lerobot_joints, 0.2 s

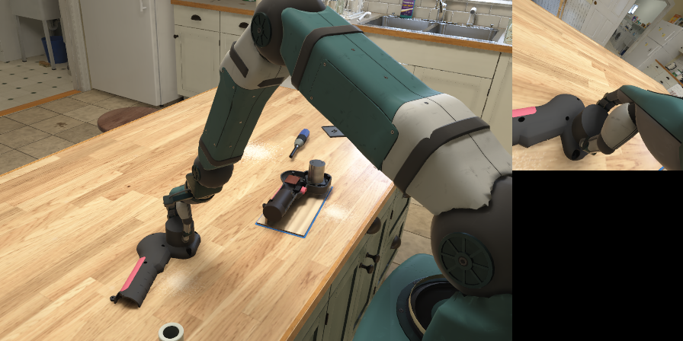R joints 26 61 90 -9 8, 636 -263 50, 5 7 -100, 84 -54 0, 53, tips 16 13 124, 24 80 125, 6 81 125. Torso joints 698. Base. Camera 104 389 653, 41 -78 -47, -87 -49 4
{"j1.pos": 26.3, "j2.pos": 61.4, "j3.pos": 90.4, "j4.pos": -9.2, "j5.pos": 8.2, "grip.pos": 55, "thumb_x.pos": 15.7, "thumb_y.pos": 12.8, "thumb_z.pos": 124.1, "index_x.pos": 23.6, "index_y.pos": 80.3, "index_z.pos": 125.3, "middle_x.pos": 6.3, "middle_y.pos": 80.6, "middle_z.pos": 125.0, "t1.pos": 697.8, "forward.pos": 0.0, "left.pos": 0.0, "turn_left.pos": 0.0}

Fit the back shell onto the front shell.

{"j1.pos": 26.2, "j2.pos": 61.1, "j3.pos": 90.7, "j4.pos": -9.1, "j5.pos": 7.5, "grip.pos": 39, "thumb_x.pos": 15.7, "thumb_y.pos": 31.7, "thumb_z.pos": 121.1, "index_x.pos": 22.6, "index_y.pos": 72.1, "index_z.pos": 124.3, "middle_x.pos": 6.3, "middle_y.pos": 69.6, "middle_z.pos": 123.0, "t1.pos": 697.8, "forward.pos": 0.0, "left.pos": 0.0, "turn_left.pos": 0.0}
